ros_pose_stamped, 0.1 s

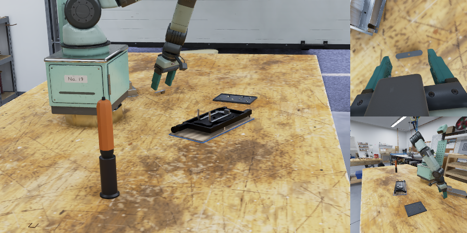R 167 338 44, -32 19 -93, 50 87 0, 72. Camera 637 -1728 570, -19 94 -30, 98 19 -2
pose: {position: {x: 0.1669, y: 0.3380, z: 0.0440}, orientation: {x: -0.251, y: -0.949, z: -0.050, w: 0.184}}
gripper: {position: 0.0725}

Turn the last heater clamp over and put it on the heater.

pose: {position: {x: 0.1653, y: 0.3393, z: 0.0380}, orientation: {x: -0.251, y: -0.949, z: -0.050, w: 0.183}}
